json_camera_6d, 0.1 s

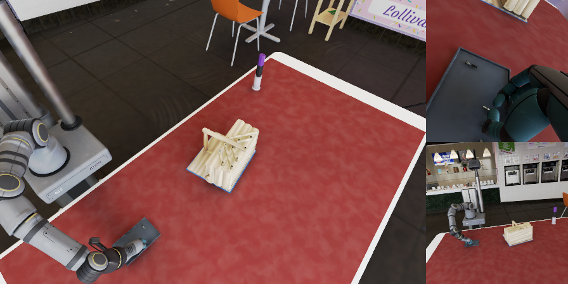R -273 376 892, -16 43 89, 88 -35 33, 0, tips 14 30 90, 15 49 92, 6 36 62. Base. Camera 946, 1 -61 -79
{"arm": {"position": [-0.273, 0.376, 0.892], "rotation": [-0.452, -0.834, 0.318, 0.878, -0.351, 0.327], "gripper": 0.000, "thumb": [0.014, 0.030, 0.090], "index": [0.015, 0.049, 0.092], "middle": [0.006, 0.036, 0.062]}, "base": [0.000, 0.000, 0.000]}

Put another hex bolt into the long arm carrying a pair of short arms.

{"arm": {"position": [-0.273, 0.378, 0.897], "rotation": [-0.437, -0.840, 0.323, 0.886, -0.339, 0.317], "gripper": 0.000, "thumb": [0.014, 0.030, 0.091], "index": [0.015, 0.049, 0.092], "middle": [0.006, 0.036, 0.062]}, "base": [0.000, 0.000, 0.000]}
